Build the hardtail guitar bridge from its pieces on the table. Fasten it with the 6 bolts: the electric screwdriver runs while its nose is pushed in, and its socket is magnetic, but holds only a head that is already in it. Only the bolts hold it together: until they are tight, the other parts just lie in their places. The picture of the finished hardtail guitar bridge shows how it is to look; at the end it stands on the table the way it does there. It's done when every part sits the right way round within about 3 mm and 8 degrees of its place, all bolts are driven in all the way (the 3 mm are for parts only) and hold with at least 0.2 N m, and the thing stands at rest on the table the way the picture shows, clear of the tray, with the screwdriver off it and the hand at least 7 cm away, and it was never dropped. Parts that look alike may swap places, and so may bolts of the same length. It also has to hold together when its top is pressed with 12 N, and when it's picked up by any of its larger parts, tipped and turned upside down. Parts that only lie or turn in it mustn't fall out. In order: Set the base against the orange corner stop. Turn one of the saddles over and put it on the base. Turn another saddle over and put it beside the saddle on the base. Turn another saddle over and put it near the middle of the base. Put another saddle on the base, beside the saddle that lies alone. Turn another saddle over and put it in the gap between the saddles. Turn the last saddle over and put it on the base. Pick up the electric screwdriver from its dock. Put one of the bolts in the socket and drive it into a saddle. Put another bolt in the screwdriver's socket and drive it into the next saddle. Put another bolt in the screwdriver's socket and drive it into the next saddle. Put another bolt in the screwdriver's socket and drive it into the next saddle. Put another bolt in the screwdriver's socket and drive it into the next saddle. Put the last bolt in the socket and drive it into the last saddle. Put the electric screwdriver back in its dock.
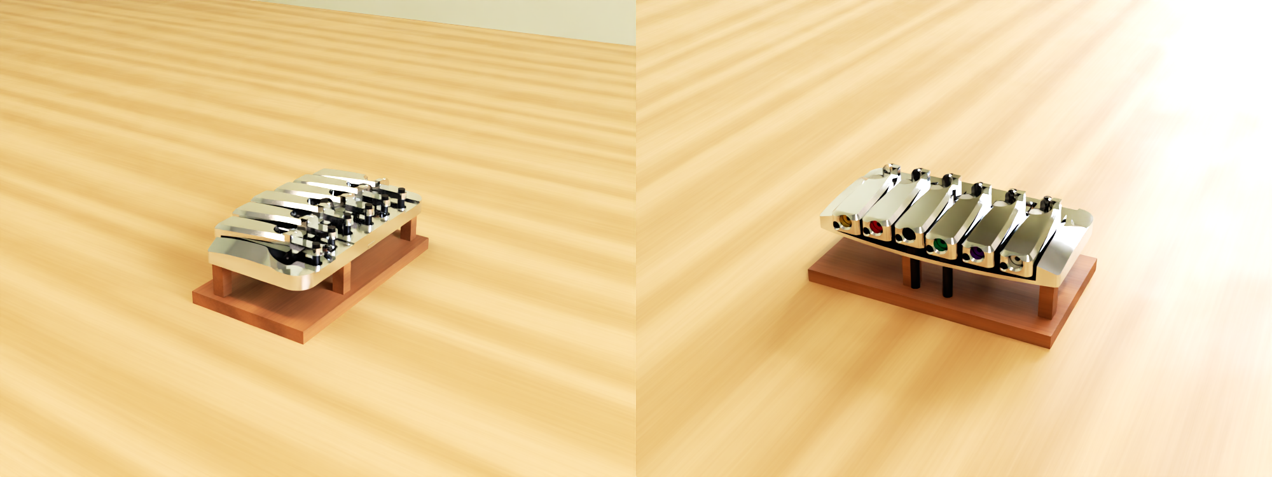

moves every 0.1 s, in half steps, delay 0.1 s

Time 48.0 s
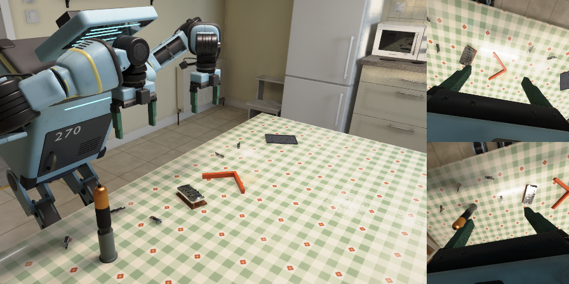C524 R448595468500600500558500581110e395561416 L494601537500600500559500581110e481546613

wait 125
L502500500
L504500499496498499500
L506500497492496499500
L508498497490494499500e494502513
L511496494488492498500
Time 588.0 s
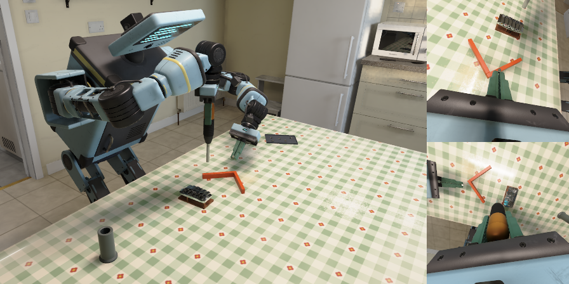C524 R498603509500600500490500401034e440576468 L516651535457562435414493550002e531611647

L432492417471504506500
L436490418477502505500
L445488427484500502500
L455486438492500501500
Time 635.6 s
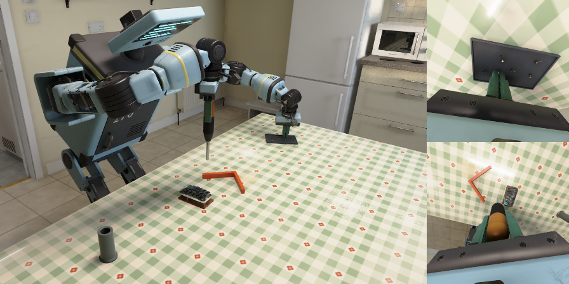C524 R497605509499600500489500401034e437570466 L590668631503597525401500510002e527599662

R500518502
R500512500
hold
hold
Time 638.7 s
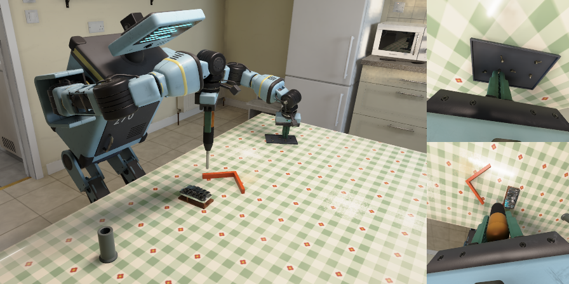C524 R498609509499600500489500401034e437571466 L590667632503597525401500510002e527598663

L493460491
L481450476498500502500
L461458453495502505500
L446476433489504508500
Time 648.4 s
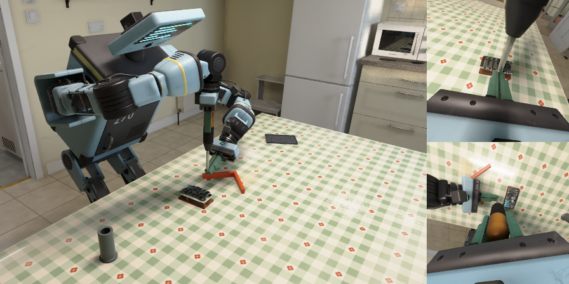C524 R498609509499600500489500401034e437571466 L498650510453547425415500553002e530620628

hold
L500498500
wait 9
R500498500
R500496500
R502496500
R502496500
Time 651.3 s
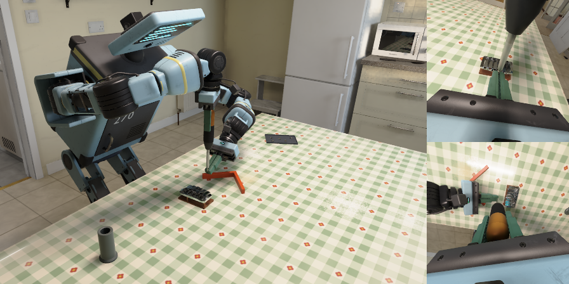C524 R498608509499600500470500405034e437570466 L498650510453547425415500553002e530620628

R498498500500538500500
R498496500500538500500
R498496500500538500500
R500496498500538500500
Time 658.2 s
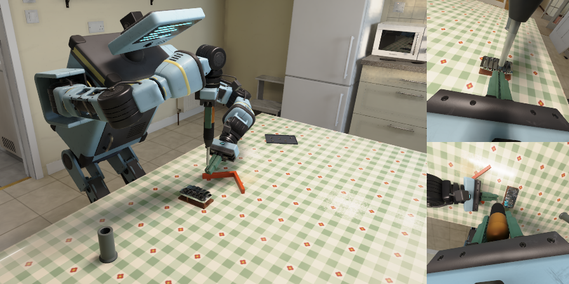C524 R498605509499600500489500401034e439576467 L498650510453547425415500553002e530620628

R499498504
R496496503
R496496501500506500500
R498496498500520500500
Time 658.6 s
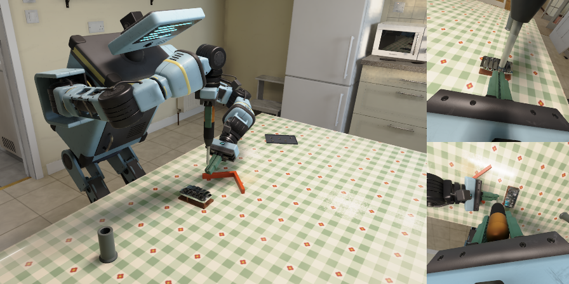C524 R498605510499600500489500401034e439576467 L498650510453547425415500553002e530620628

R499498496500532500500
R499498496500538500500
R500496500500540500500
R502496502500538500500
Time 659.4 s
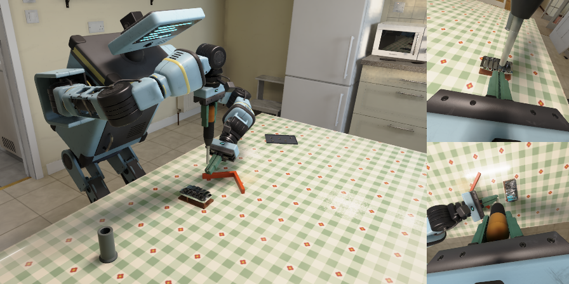C524 R498605510499600501440500420034e439575467 L498650510453547425415500553002e530620628

R498496500500538500500
R498496500500538500500
R500496500500538500500
R500496500500538500500
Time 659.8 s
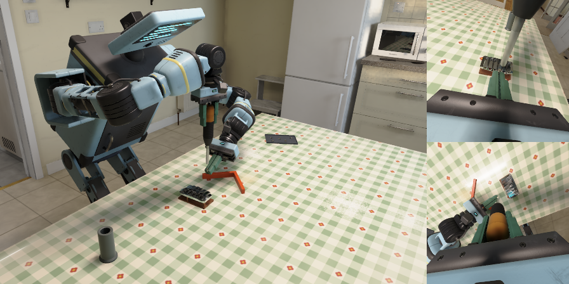C524 R497604510500600501417500444034e438574467 L498650510453547425415500553002e530620628

R500498500500538500500
R500498498500538500500
R500496500500532500500
R500496500500518500500
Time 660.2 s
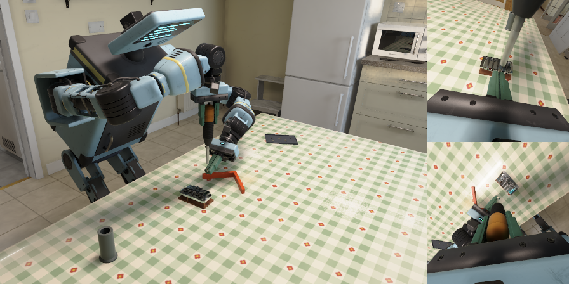C524 R497604509500600501405500468034e438574467 L498650510453547425415500553002e530620628

hold
hold
hold
Re504510501
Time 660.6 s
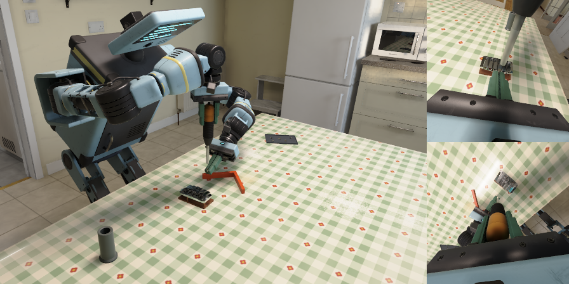C524 R497604510500600501405500470034e438573467 L498650510453547425415500553002e530620628

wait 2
R500496500
hold
R500496498
R499496496
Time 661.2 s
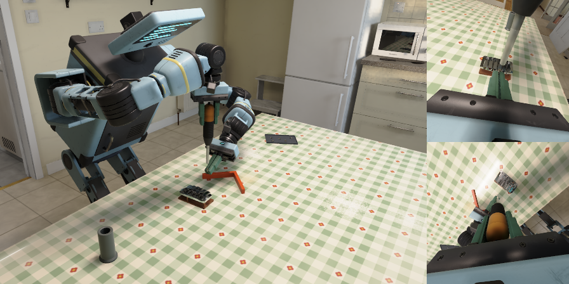C524 R497604509500600501405500470034e438575467 L498650510453547425415500553002e530620628

R499496496
R502496498
R504498501
R503498504
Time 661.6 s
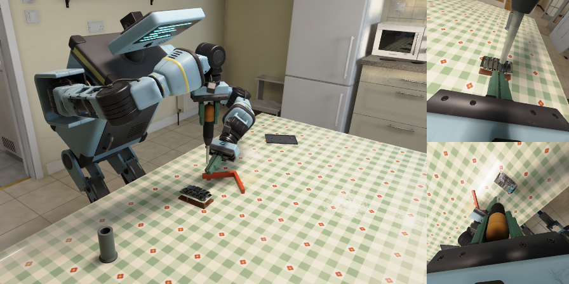C524 R497604509500600501405500470034e438575467 L498650510453547425415500553002e530620628

R501496506
R497496505
hold
R496496501
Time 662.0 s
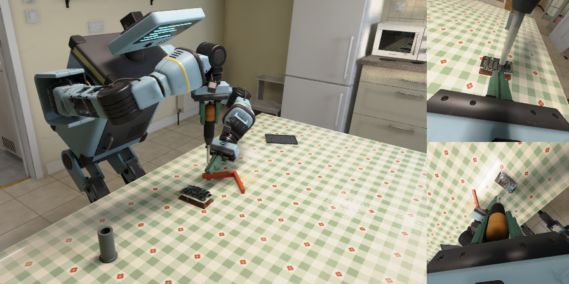C524 R497604510500600501405500470034e439575467 L498650510453547425415500553002e530620628

R496496499
R495496497
R499498496500494500500
R504496497500478500500
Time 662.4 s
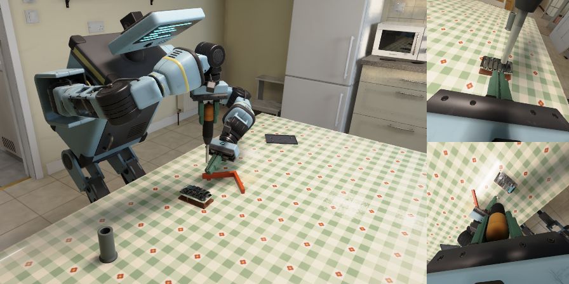C524 R497603509500600501405500468034e438575466 L498650510453547425415500553002e530620628

R504496501500466500500
R503496504500462500500
R500498502500462500500
R498498500500462500500
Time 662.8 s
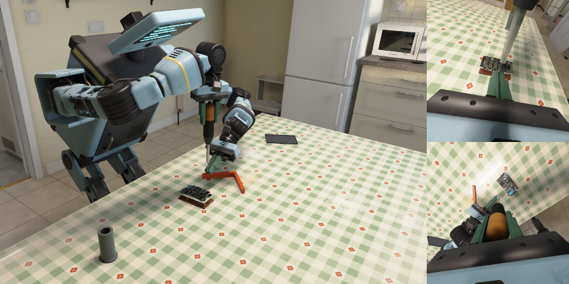C524 R498603509500600501415500447034e439575467 L498650510453547425415500553002e530620628

R498496500500462500500
R498496500500462500500
R498496500500462500500
R500498498500462500500
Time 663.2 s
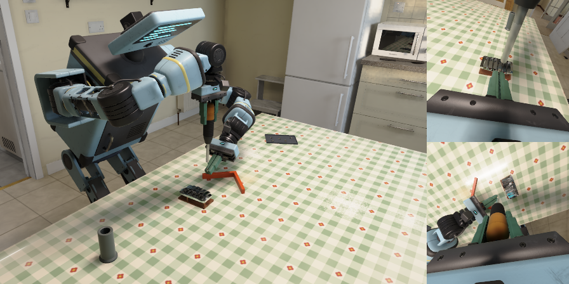C524 R497603509499600501436500423034e439575467 L498650510453547425415500553002e530620628

R500498498500462500500
R500496500500462500500
R500496500500462500500
R500496500500462500500
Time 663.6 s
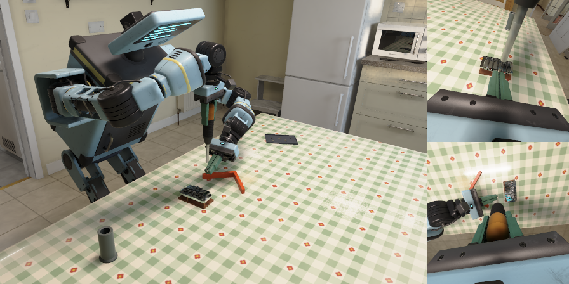C524 R497603509499600501458500409034e439576467 L498650510453547425415500553002e530620628

R500496500500462500500
R500496502500462500500
R500498502500468500500
R500498500
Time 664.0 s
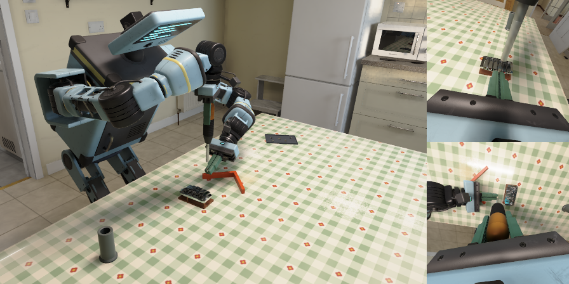C524 R498602509499600500485500401034e440576468 L498650510453547425415500553002e530620628

R500498500500496500500
hold
hold
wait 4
L500504500
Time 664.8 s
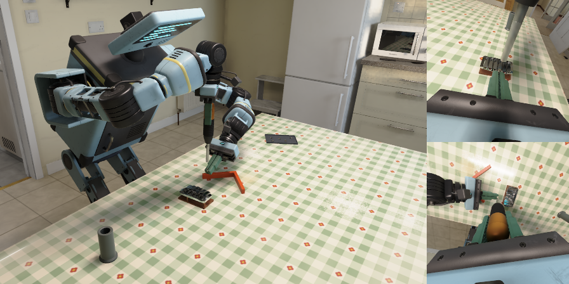C524 R498603509499600500489500401034e440576468 L498650510453547425415500553002e530620628

L500508500
L498508500
L498508500
L500510500
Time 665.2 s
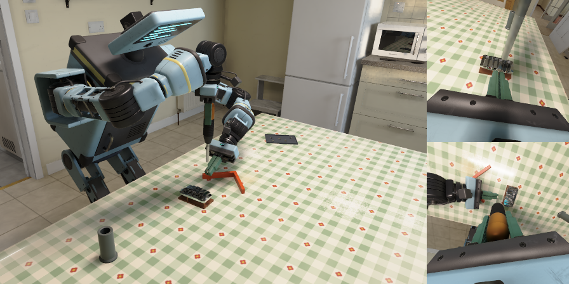C524 R498603509499600500489500401034e440576468 L498652510453547425415500553002e530621628

L500510502
hold
hold
hold
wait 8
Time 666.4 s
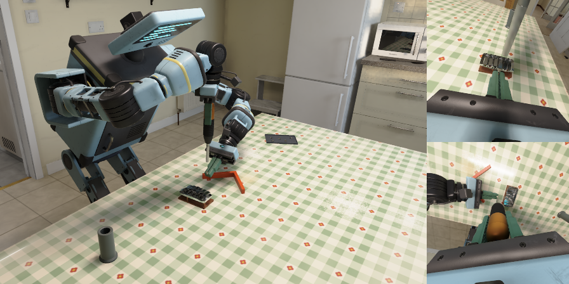C524 R498603509499600500489500401034e440576468 L498653510453547425415500553002e530622628

hold
L505500505
L510500515
L523502535502500500500
L538506553504500499500
L554506567510498499500
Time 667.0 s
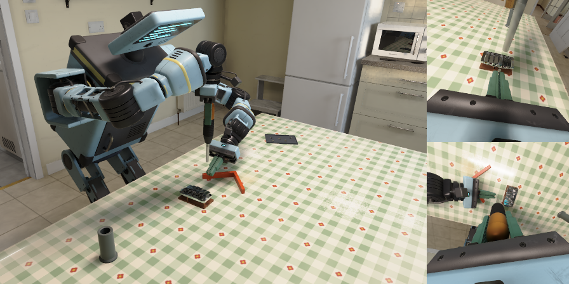C524 R498603509499600500489500401034e440576468 L501653515454548426415500553002e529621635

L561506578518498497500
L564504584525498494500
L565504586531498494500
L567506588535496491500e506450542
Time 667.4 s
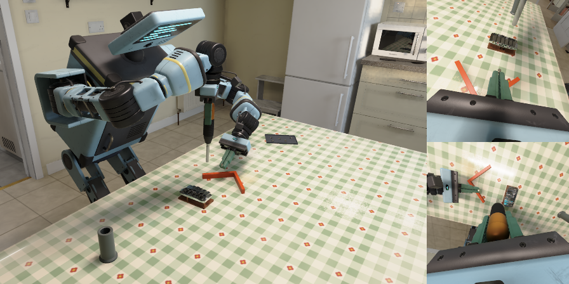C524 R498603509499600500489500401034e440576468 L514654533456559432414495551002e529614647

L569510587537494491500
L569508587535494491500
R500496500 L571506589535494491500
L571506591535492491500
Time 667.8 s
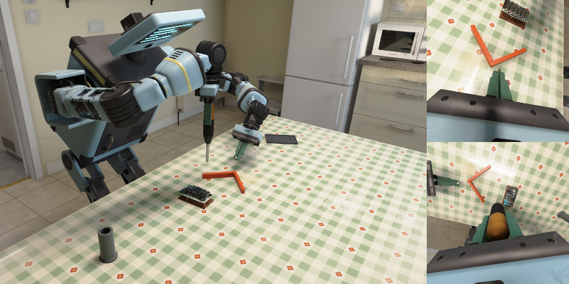C524 R498602509499600500489500401034e440577468 L529656552463577449411487545002e529606655

L571508591535492489500
L569508589535492487500e495470521
L569506589535492487500
L569504589533492487500
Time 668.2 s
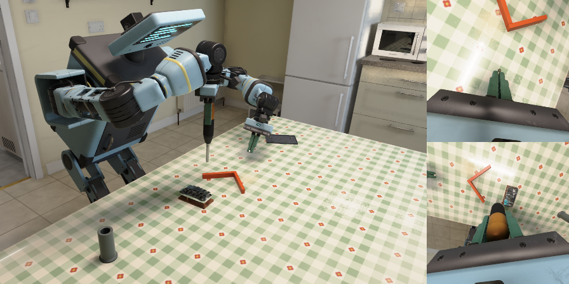C524 R498602509499600500489500401034e440576468 L544657572472591468408484535002e528600660

L569506591533490487500
L569504591532490485500
L567506592532490483500
L567506592532490483500
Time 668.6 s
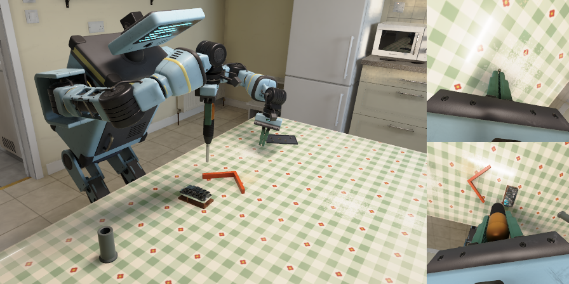C524 R498603509499600500489500401034e440576468 L558658592483598489404486525002e527598663

L571504591532490483500
L573502589530490482500e500488500
L573502589530492482500
L573502589526492484500
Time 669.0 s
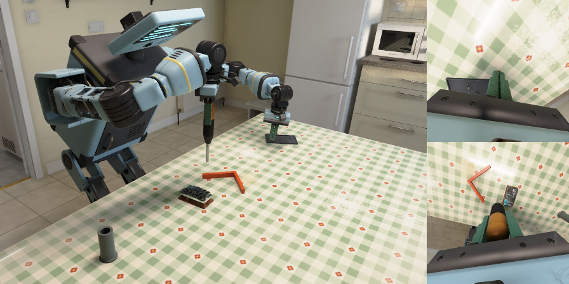C524 R498602509499600500489500401034e440576468 L573659611494599510401493515002e526596664

L571506587522494487500
L563510574515496490500
L549520558507498493500
L529526534503500495500
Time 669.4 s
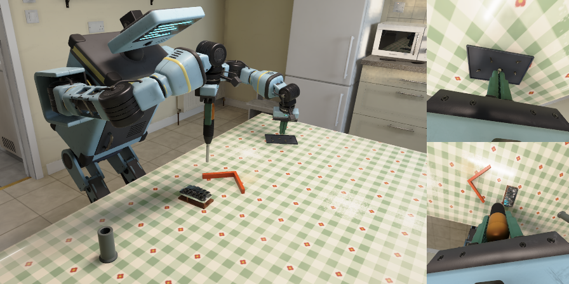C524 R498603509499600500489500401034e440576468 L588661630501597524400499510002e527597663

L514526512
L504520501
hold
hold
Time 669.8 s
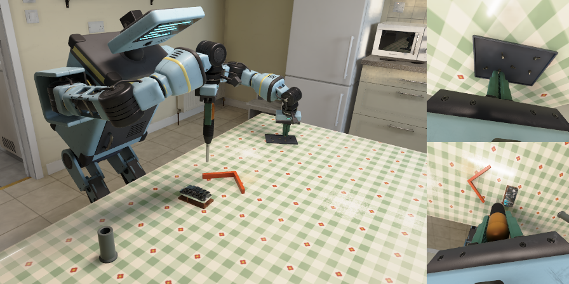C524 R498603509499600500489500401034e440576468 L590666632503597525401500510002e527598662

hold
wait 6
L500504498
L500508498
hold
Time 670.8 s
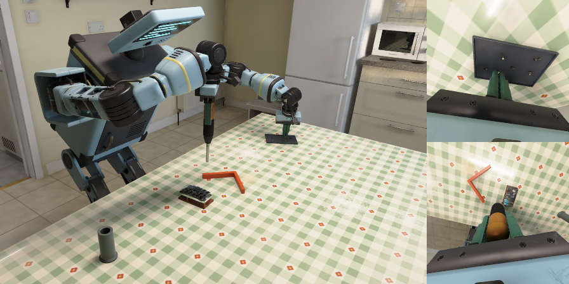C524 R498603509499600500489500401034e440576468 L590666632503597525401500510002e527598662

L500504500
L500504500
L500504500
L500504502
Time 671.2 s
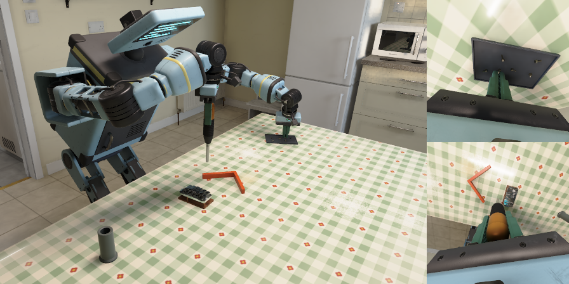C524 R498603509499600500489500401034e440576468 L590667632503597525401500510002e527599662

L498506500
L498506500
L500500500
hold
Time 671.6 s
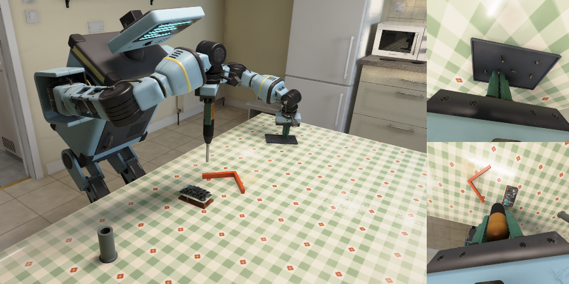C524 R498603509499600500489500401034e440576468 L590668632503597525401500510002e527599662

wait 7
L500500500500500500514
L498500500500500500508
hold
hold
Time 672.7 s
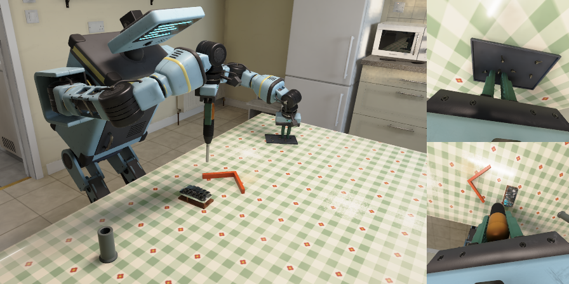C524 R498603509499600500489500401034e440576468 L590668632503597525401500510009e527599662

hold
L500494500
L500488502
L500478500
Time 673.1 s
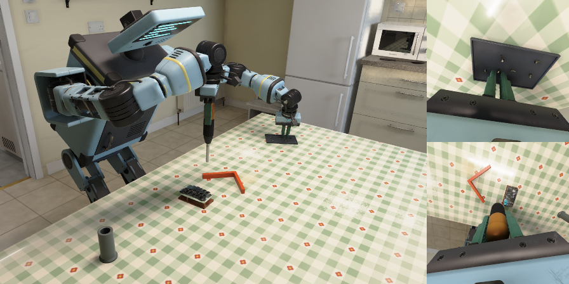C524 R498603509499600500489500401034e440576468 L590666632503597525401500510009e527598662

L500470500
L500470500
L500478500
hold
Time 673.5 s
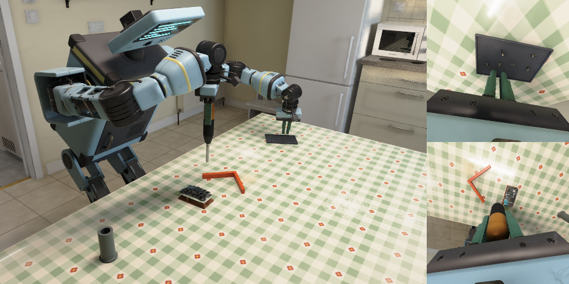C524 R498603509499600500489500401034e440576468 L590661632503597525401500510009e527597663

hold
L500500500
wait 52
L500502500
L500506500
L500510500
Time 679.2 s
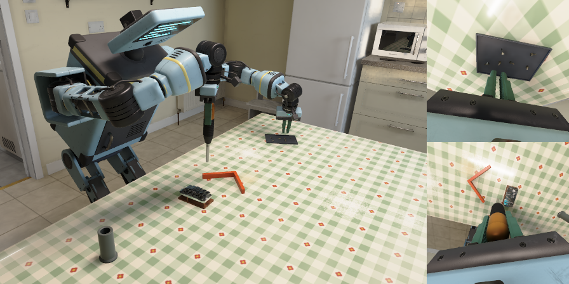C524 R498603509499600500489500401034e440576468 L590661632503597525401500510009e527597663

L500512498
L500512498
L500512500
L500510500
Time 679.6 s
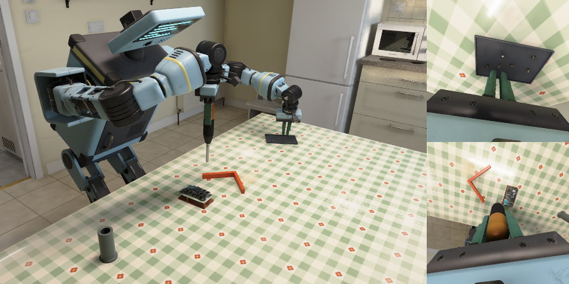C524 R498603509499600500489500401034e440576468 L590663632503597525401500510009e527598663

L500506500
L500504500
L500508500
L500510500
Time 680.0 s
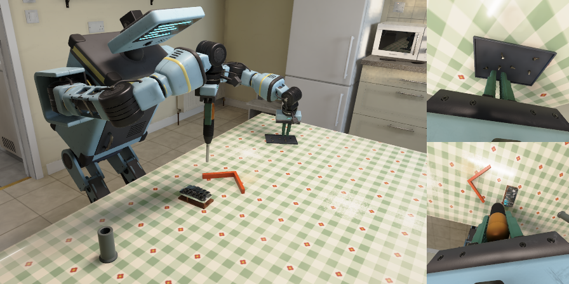C524 R498603509499600500489500401034e440576468 L590665632503597525401500510009e527598662

hold
hold
L498502500
L498504500
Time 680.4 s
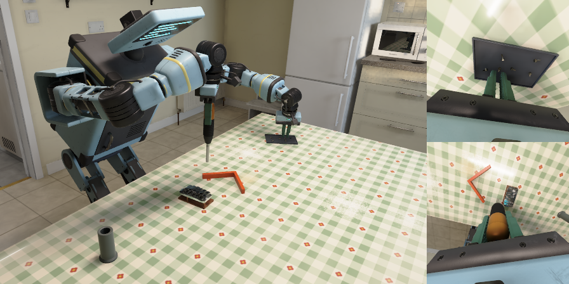C524 R498603509499600500489500401034e440576468 L590666631503597525401500510009e527599662

L500506502
L500506502
L500506500
L500504500
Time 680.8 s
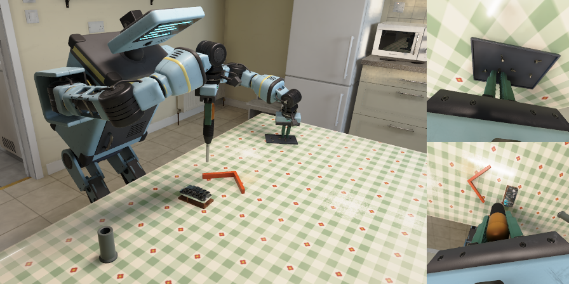C524 R498603509499600500489500401034e440576468 L590668632503597525401500510009e527599662

L500504500
L500506500
L500500500
hold
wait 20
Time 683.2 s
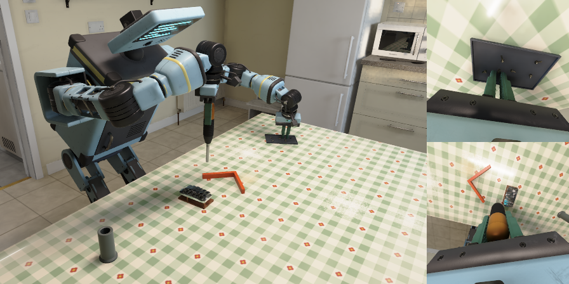C524 R498603509499600500489500401034e440576468 L590668632503597525401500510009e527599662

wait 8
L500500500500500500491
hold
hold
hold
hold
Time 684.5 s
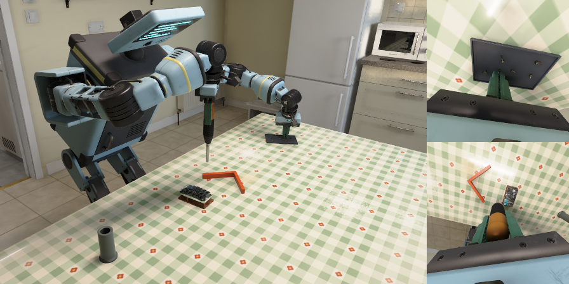C524 R498603509499600500489500401034e440576468 L590668632503597525401500510001e527599662

hold
hold
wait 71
L498492500
L498482502
